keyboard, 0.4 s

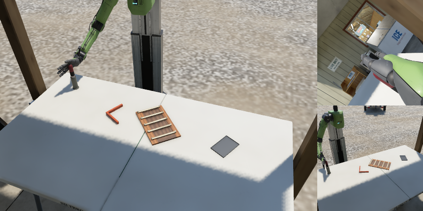R -599 1012 1587, 50 0 -87, -87 0 -50, 49, tips 69 87 86, 34 146 93, 6 157 98, -23 148 93. Base. Camera 1197, -1 65 76, 100 1 0

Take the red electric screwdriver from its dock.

> d4 s3 x1
